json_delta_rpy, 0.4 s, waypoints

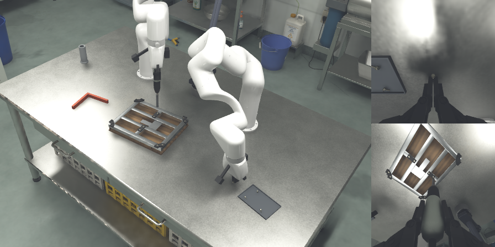R 322 -16 1038, 1 1 -100, -67 -75 -1, 31. L 401 497 787, -20 3 -98, -16 -99 0, 2. Camera 1370 960 1989, -60 -46 -66, -63 78 3

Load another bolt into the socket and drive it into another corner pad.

{"right": {"position": {"x": 0.0, "y": 0.0, "z": 1.0}, "grip": 0.00}, "left": {"position": {"x": -1.2, "y": -16.8, "z": 22.3}, "rotation": {"roll": -5.2, "pitch": -0.5, "yaw": -4.9}, "grip": 0.00}}
